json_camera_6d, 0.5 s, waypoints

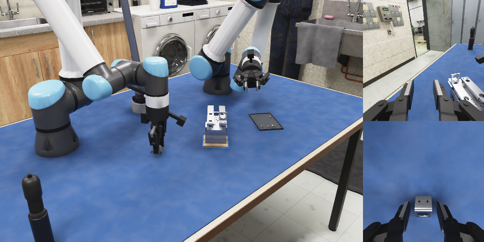R -78 80 1124, 0 90 44, -24 43 -87, 44. L 252 -127 1177, -17 56 -81, -97 4 23, 32. Camera 592, -1 -90 -44
{"right": {"position": [-0.078, 0.080, 1.124], "rotation": [0.971, 0.102, -0.214, -0.237, 0.425, -0.873], "gripper": 0.044}, "left": {"position": [0.252, -0.127, 1.177], "rotation": [-0.154, -0.831, -0.535, -0.974, 0.035, 0.225], "gripper": 0.032}}

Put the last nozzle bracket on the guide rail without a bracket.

{"right": {"position": [-0.078, 0.081, 1.125], "rotation": [0.971, 0.103, -0.214, -0.237, 0.427, -0.872], "gripper": 0.015}, "left": {"position": [0.252, -0.127, 1.177], "rotation": [-0.153, -0.831, -0.535, -0.974, 0.034, 0.225], "gripper": 0.032}}
